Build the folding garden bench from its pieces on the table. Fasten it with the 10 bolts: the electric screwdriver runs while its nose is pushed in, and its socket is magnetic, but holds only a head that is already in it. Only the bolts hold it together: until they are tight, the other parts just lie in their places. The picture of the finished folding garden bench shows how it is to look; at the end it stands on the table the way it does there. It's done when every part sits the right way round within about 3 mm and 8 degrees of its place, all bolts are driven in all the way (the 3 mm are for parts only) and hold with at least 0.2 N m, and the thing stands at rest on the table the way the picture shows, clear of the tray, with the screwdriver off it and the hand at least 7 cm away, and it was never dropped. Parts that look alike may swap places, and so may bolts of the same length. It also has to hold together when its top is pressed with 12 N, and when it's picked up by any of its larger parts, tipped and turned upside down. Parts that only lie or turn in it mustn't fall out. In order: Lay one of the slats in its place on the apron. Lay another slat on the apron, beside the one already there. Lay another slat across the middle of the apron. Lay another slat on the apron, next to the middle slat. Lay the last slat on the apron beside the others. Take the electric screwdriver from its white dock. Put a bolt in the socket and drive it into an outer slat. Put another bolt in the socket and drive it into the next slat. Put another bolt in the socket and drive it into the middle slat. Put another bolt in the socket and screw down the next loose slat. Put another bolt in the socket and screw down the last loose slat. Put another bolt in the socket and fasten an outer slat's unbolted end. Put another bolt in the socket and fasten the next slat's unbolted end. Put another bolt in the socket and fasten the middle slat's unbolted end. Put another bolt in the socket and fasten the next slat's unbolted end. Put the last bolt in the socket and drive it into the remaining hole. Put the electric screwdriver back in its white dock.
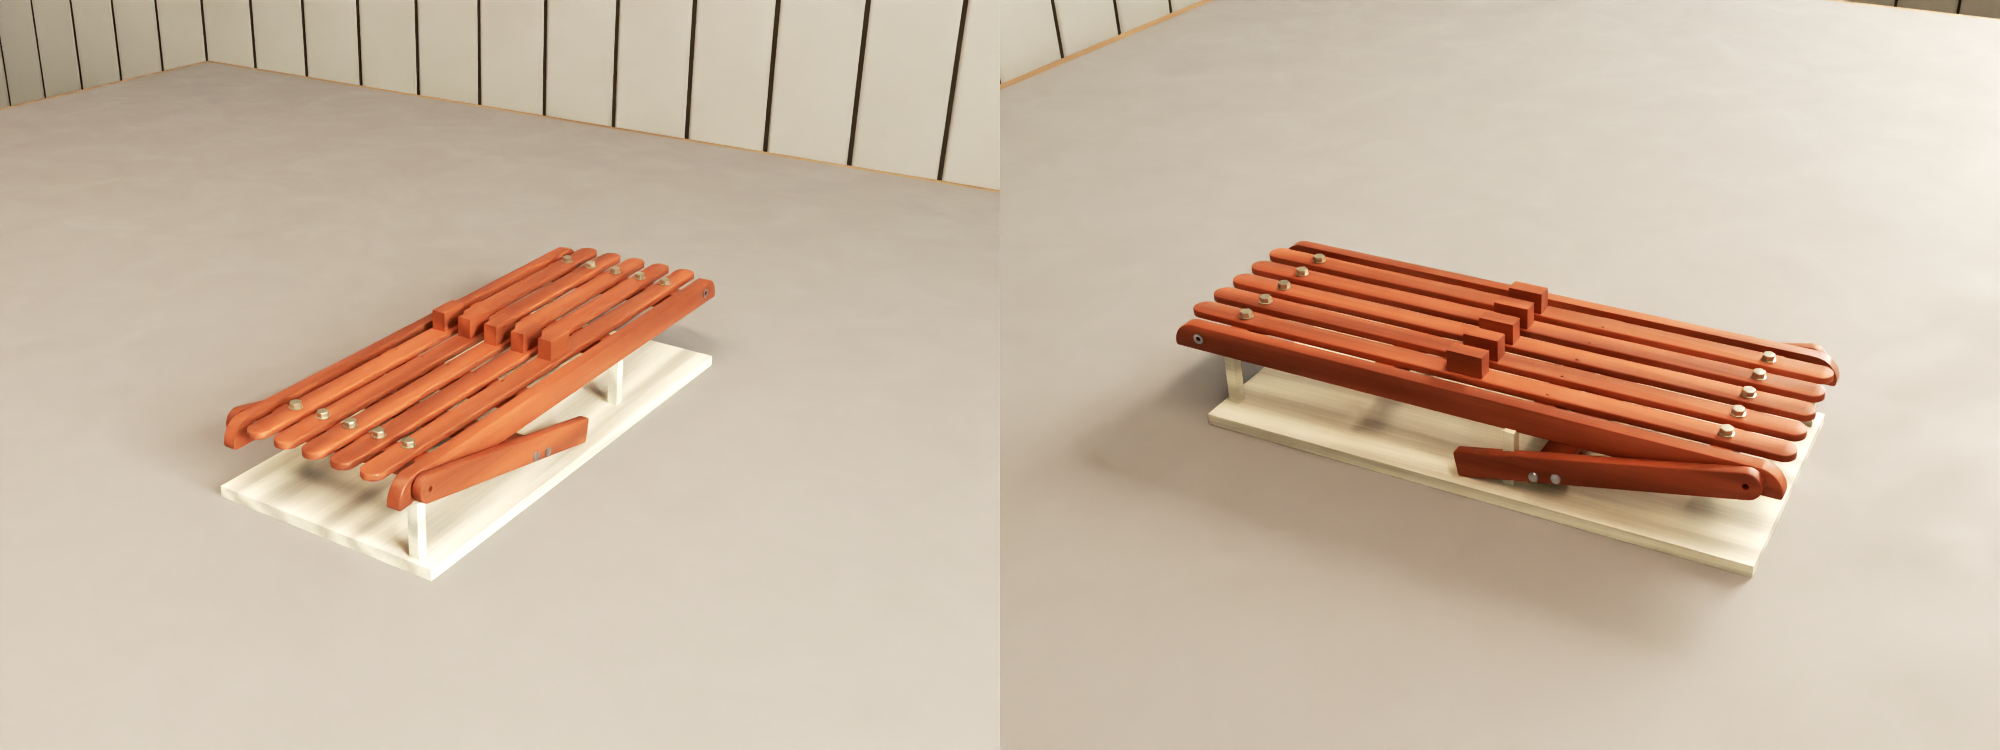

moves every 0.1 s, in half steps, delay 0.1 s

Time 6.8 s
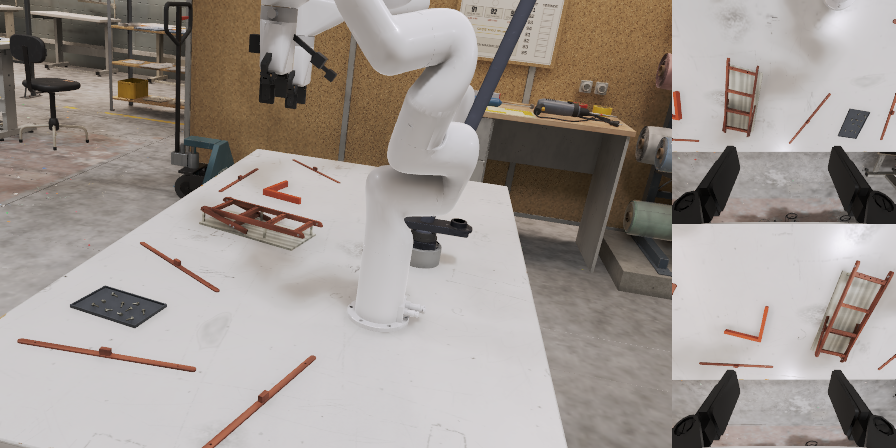C520 R482573676500600500480500402089e582513712 L475555580500600500480500402089e540511499

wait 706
L498502498
R498502502500504500500 L494508497500498500500
R495506507500510500500 L485522494500492500460
R492512513500516500500 L472540490500484500460
R487516520500524500500 L459560483500476500460
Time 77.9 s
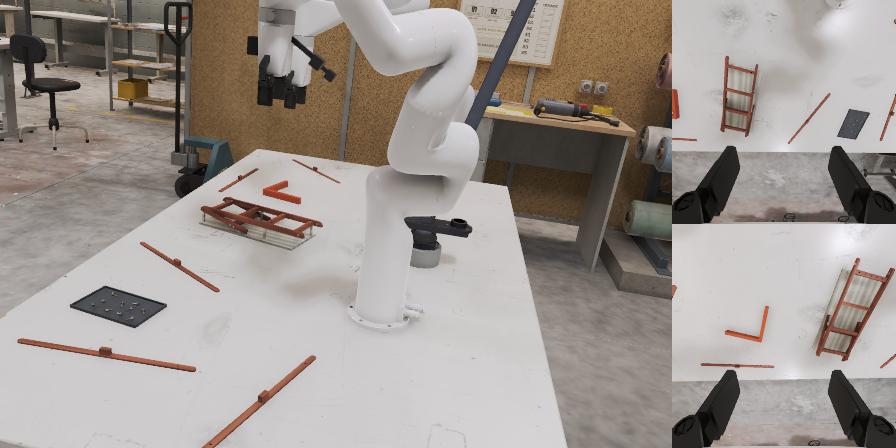C520 R481574677500600500476500403089e582512711 L473558580500600500484500401089e540511500

R483520524500532500500 L449576479500472500500
R481520527500536500460 L446586477500470500460
R481522527500538500460 L444590475500466502460
R479522527500540500460 L442594476502464502467
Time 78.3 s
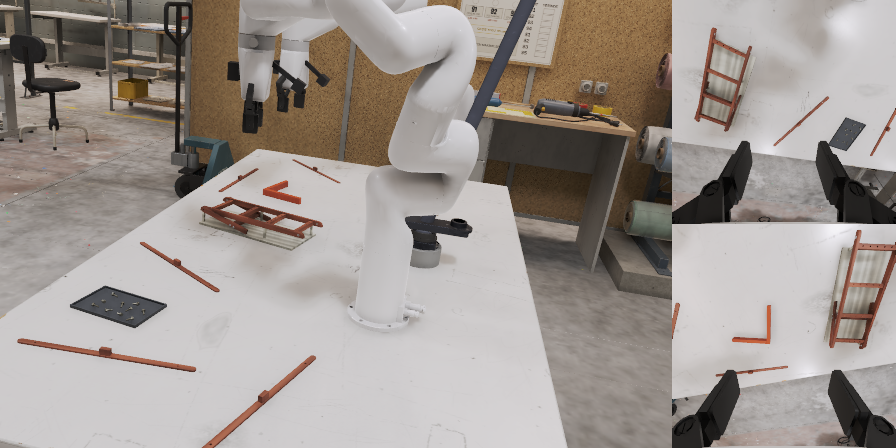C520 R477578683501600500450500413089e580511708 L460577574501600499508499400054e540510504

R479522527500538500500 L442592478502466502500
R480522529500538502460 L442594476500466502500
R480522529500538502460 L442596478500466502500
R481524527500536500465 L445594479502466502500
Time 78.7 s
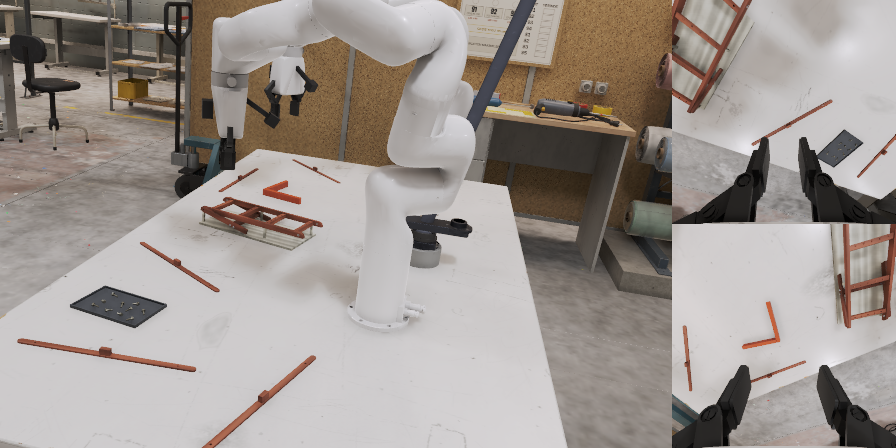C520 R473583688500600500430500428061e578510704 L450594570501600499529499404030e535508514

R479522527500536500500 L444598477500466502500
R480522529500538502500 L445598479500466502500
R481522527500538500500 L449598481502466502500
R481524527500538500500 L453598480502466502500
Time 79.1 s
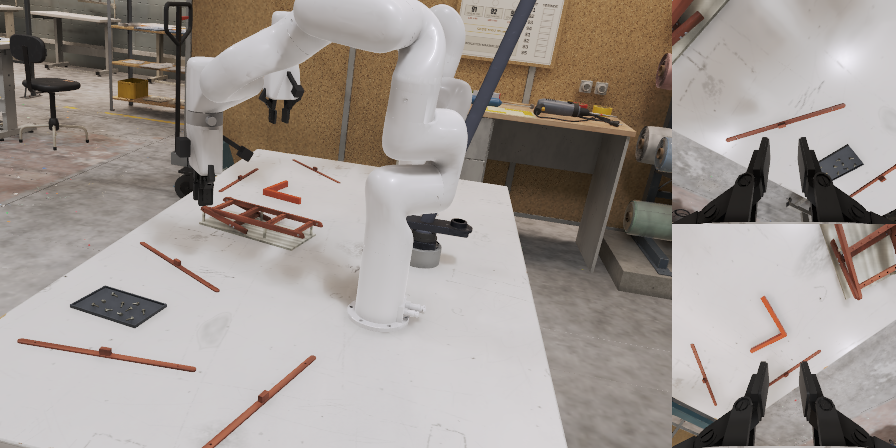C520 R469587693500600500414500450030e574508699 L439614566501600499552499414030e526509531

R479524527500538500500 L459598483500468502500
R479524527500538502500 L470588490500474502500e456530577
R481524527500538502500 L479574493501480504500
R481524527500538500500 L485550496501486504500
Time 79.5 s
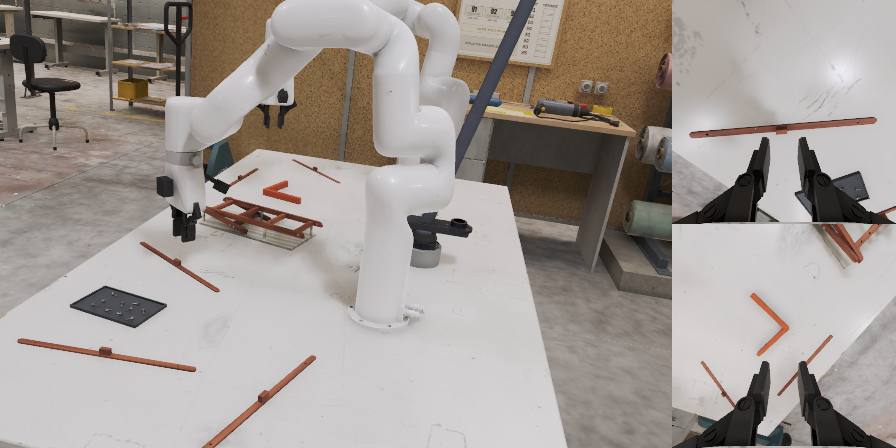C520 R465592699500600500403500476030e569508695 L432633563501600500569499427030e516515547

R481524527500538500500 L494532497
R482524529500538500500 L496514501
R481524527500538502500
R481526521500536502500 L500500500
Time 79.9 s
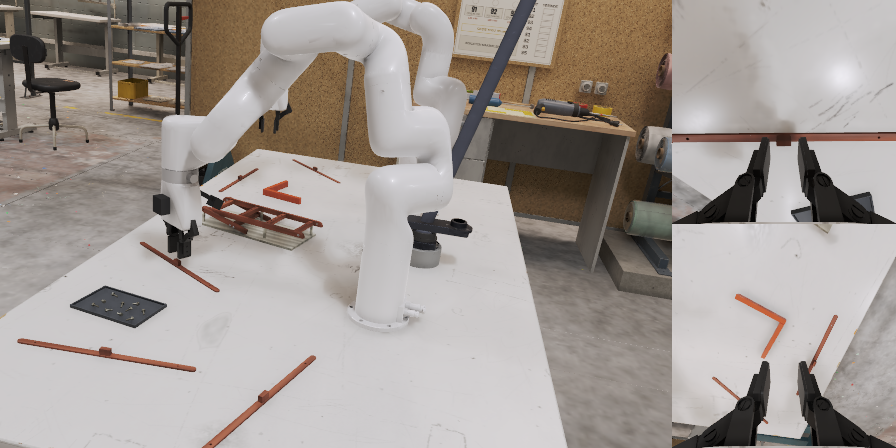C520 R461598705500600499400500504030e562508690 L430639562500600500572500430030e514516549

R481524527500538500500
R482526529500538500500
R481526525500536500500
R481526527500538500500
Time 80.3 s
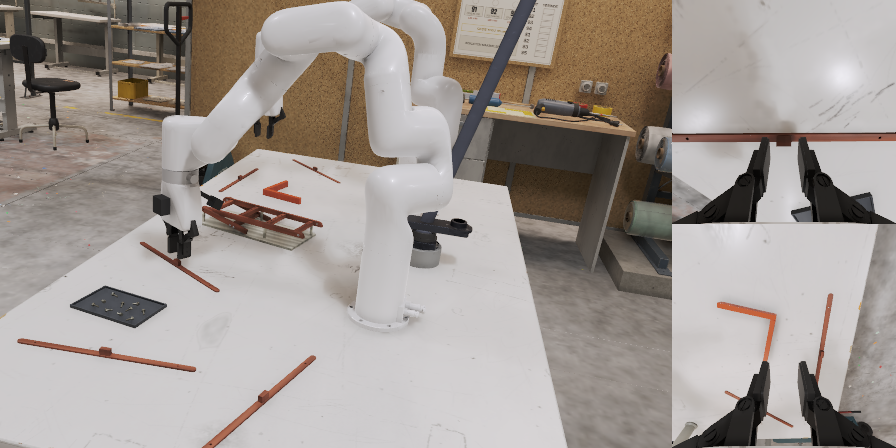C520 R456604711500600499406501535030e554509685 L430639562500600500572500430030e514516549

R481524525500538502500
R483526524500538502500
R481524527500538500500e460514475
R481524525500536500500
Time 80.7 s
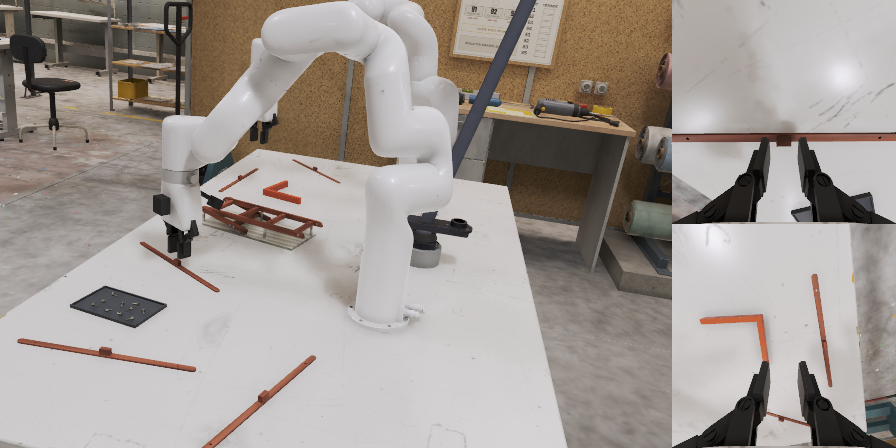C520 R452609717500600499420501560030e546512681 L430639562500600500572500430030e514516549

R483524524500536500500
R481526527502538502500
R483528523500538500500
R481528523500538500500
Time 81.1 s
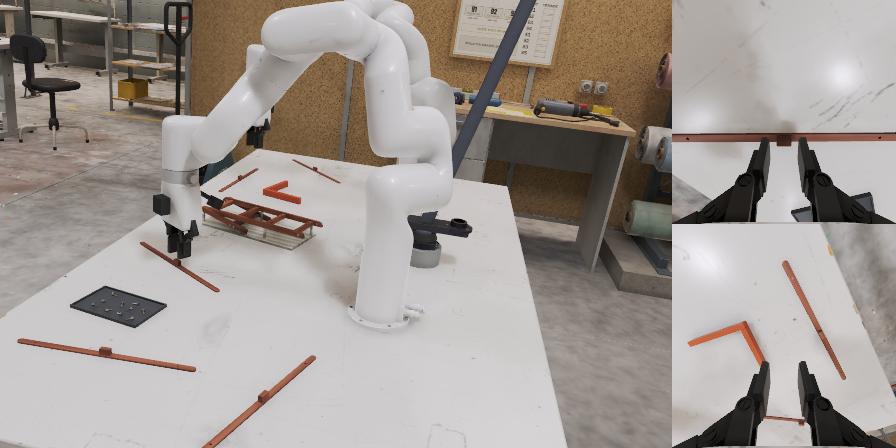C520 R448614721500600500439500579030e538516678 L430639562500600500572500430030e514516549

R483528526500538500500
R483528524500538502500
R483526523500536502500
R485528524500536500500e464526491
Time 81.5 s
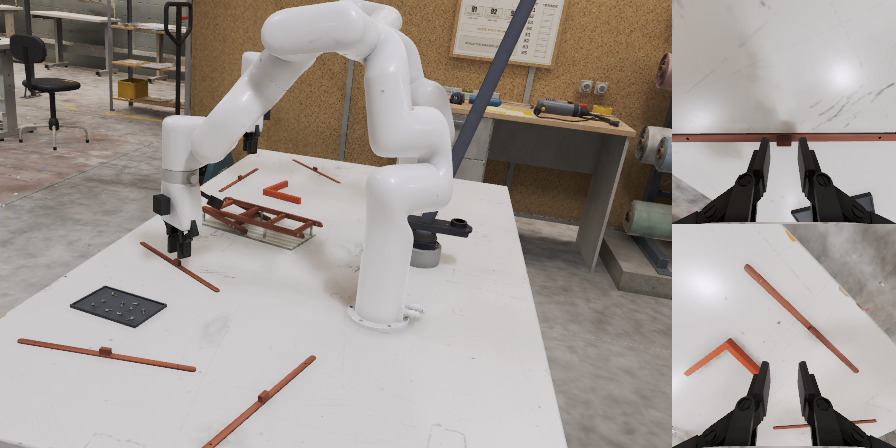C520 R445620726500600499461501592030e530521676 L430639562500600500572500430030e514516549

R485530520500536500500
R485532522500538500500
R485530522502540500500
R489534520500538500500
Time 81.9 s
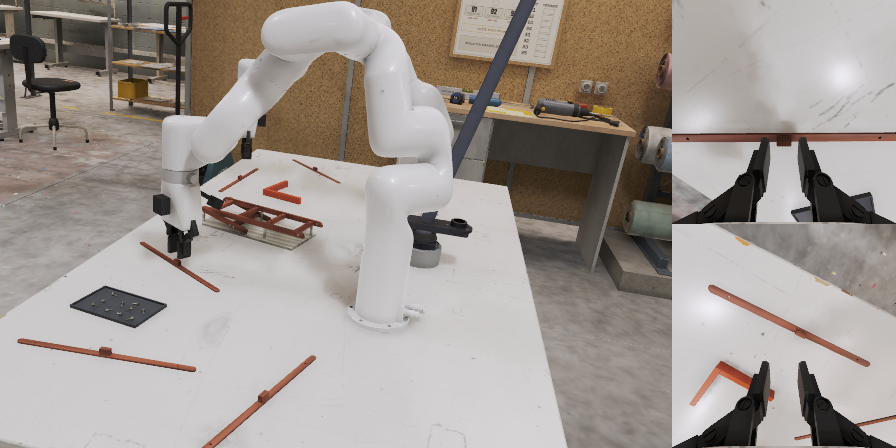C520 R442626731500600499487501599030e523527675 L430639562500600500572500430030e514516549

R486534516500538502500
R492536517500536502500
R491536509500532502500
R493532507500526500500
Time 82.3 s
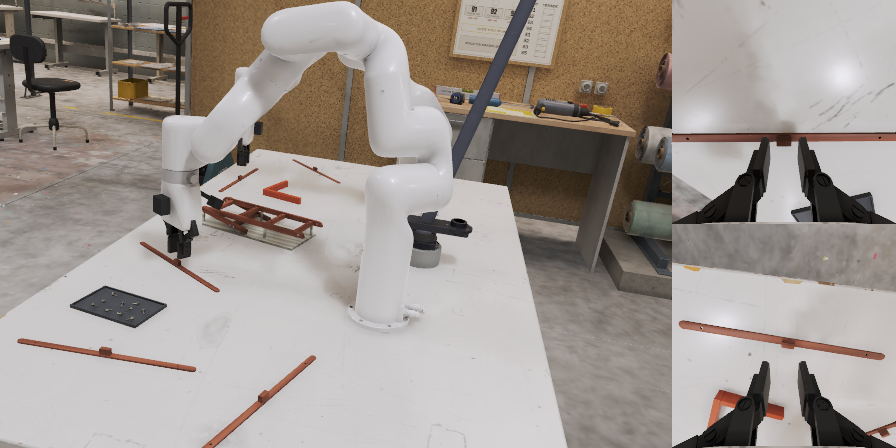C520 R439634735500600499517501599030e517532675 L430639562500600500572500430030e514516549

R497528506500518500500
R499520504500510500500
R500514500
hold
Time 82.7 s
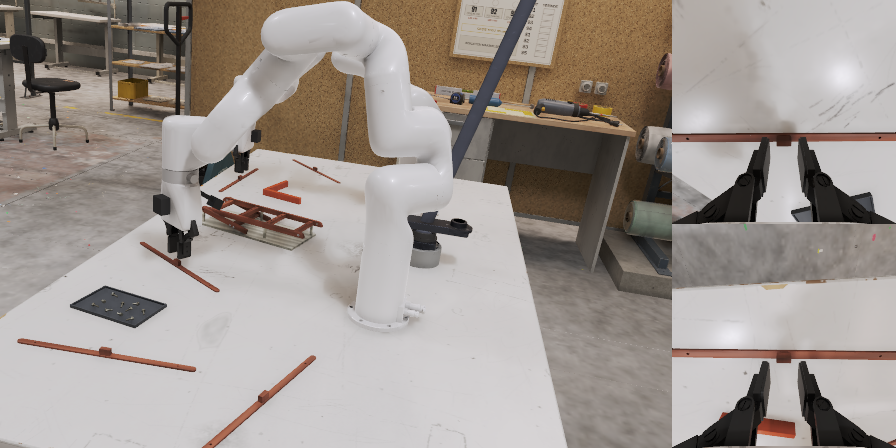C520 R439639736500600499526501597030e515535676 L430639562500600500572500430030e514516549

hold
R500500500
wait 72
R500504500 L500504500
R500508500502502502500 L500508500
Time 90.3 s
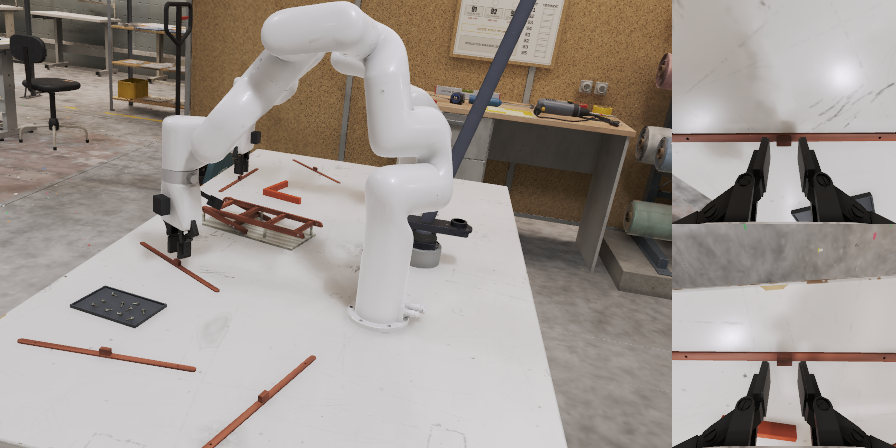C520 R439639735500600499526501597030e515535676 L430639562500600500572500430030e514516549

R502516500e495508491 L500516500498498502500
R502522500500500502500 L500522500
R502520502 L502522500
R502512502500500502500 L500514498
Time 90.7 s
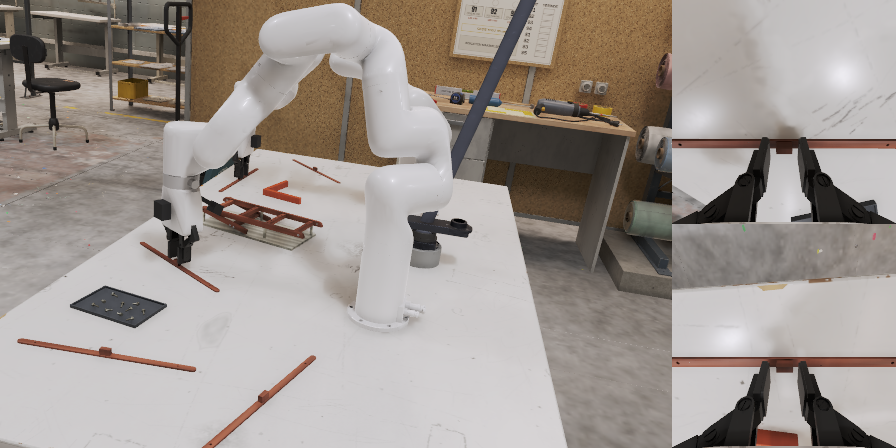C520 R439643736499600500526500596030e514536675 L430643562499600499572500431030e512518551

R500504498 L500506500
hold
hold
R500500500500500500480 L500500500498500500479
hold
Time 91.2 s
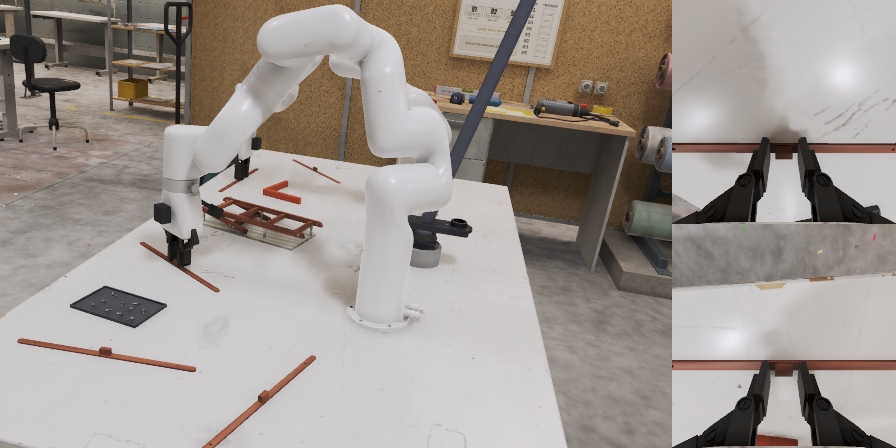C520 R439644735498600500526500596030e514536675 L430644562499600499572500431030e512518552

hold
hold
L500500500
hold
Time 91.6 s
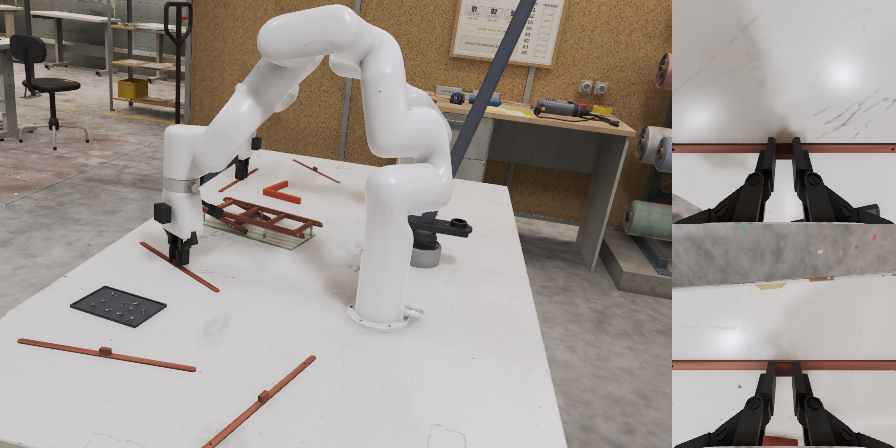C520 R439644735498600500526500596018e514536675 L430644562499600498572500431017e512518552

hold
hold
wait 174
L500496500
L500488500
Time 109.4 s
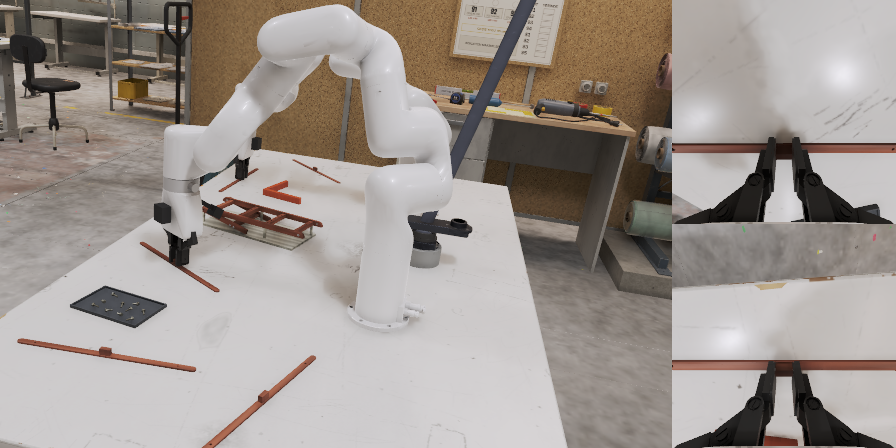C520 R439644736498600500526500596017e514536675 L430643562499600498572500431017e512518552

L500474500
L500462502
L501446506
L508438517500496500500
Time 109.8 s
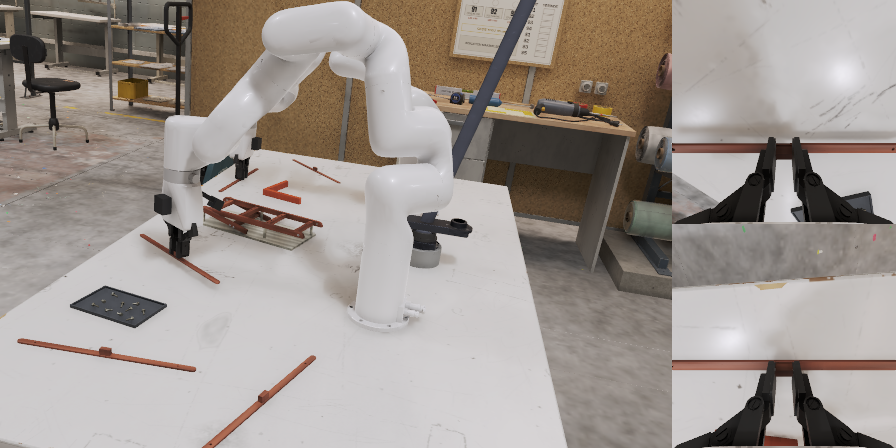C520 R439644736498600500526500596017e514536675 L430634563498600498573500431017e516515548

L519434534500492500500
L531440552500490498500
L542444571500488498500
L549456582500488498500
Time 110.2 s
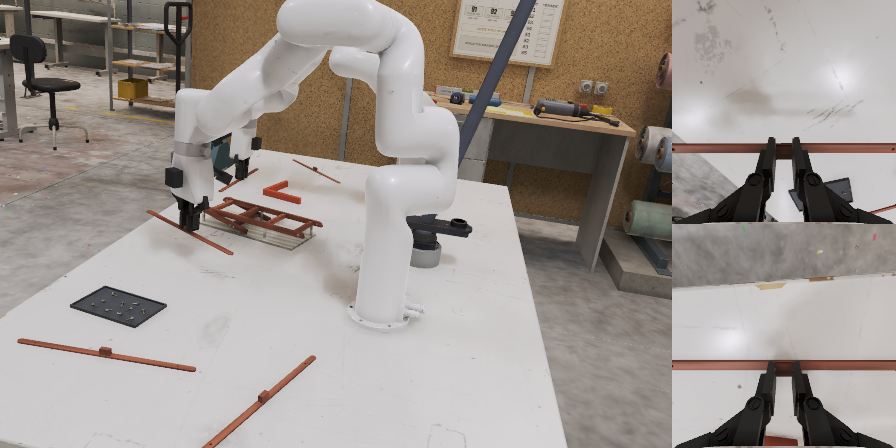C520 R439644736498600500526500596017e514536675 L438622575499600498578500437017e523511540

L555466591502488500500
L555476591500488500500
L557484595500488498500
L558490597502486498500
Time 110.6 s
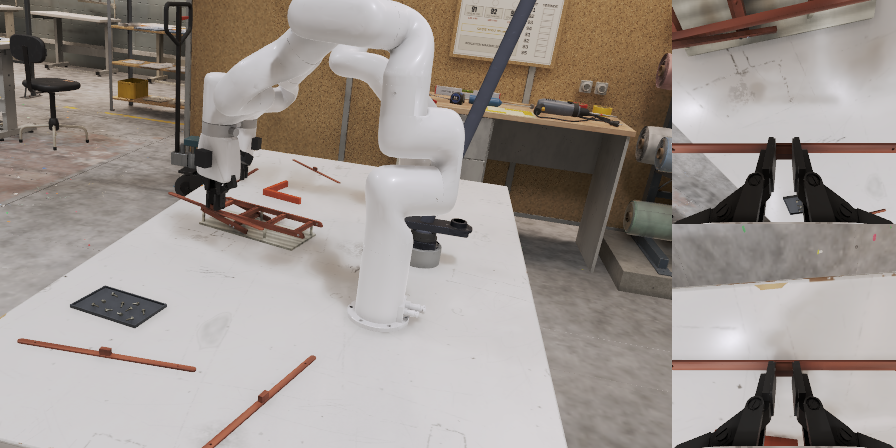C520 R439644736498600500526500596017e514536675 L448617592499600499583500444017e527510539

L557500595502486498500
L557510593500488500500e512508541
L551522582500488500500
L544532571502488500500
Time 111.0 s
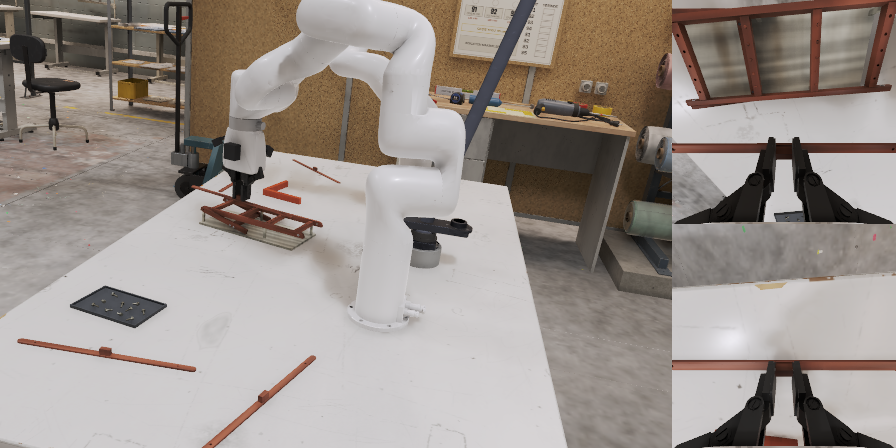C520 R439644736498600500526500596017e514536675 L460619612500600499588500452017e529511546

L533542550502490500500
L520544532
L510540515502498500500
L503530506
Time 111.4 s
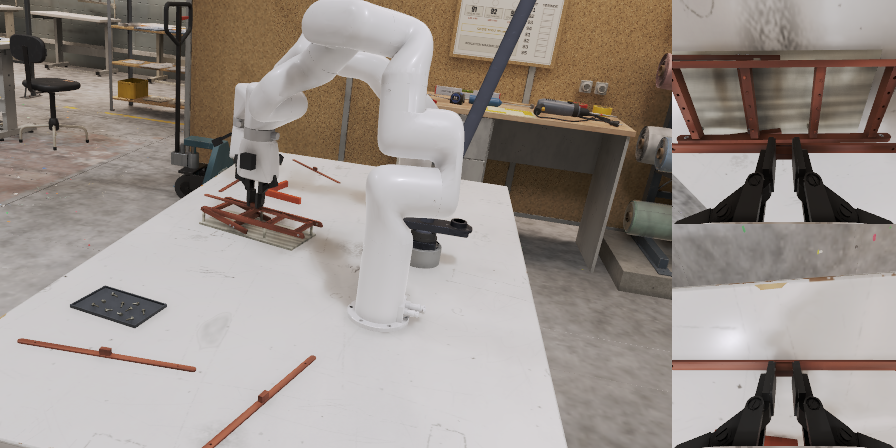C520 R439644736498600500526500596017e514536675 L465628620500600500590500456017e529514554

L500520500
L500512500
hold
hold
